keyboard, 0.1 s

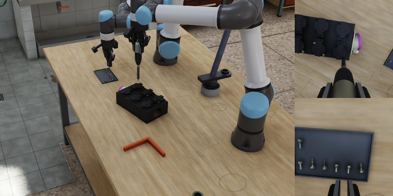R -195 1118 2044, 4 100 -3, -48 4 88, 10. L -29 903 1804, 0 100 -1, -78 1 62, 34. Camera 1946, 1 55 83, 100 -2 0

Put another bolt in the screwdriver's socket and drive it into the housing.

R> a1 f6 w1 e1 j1 L> x10
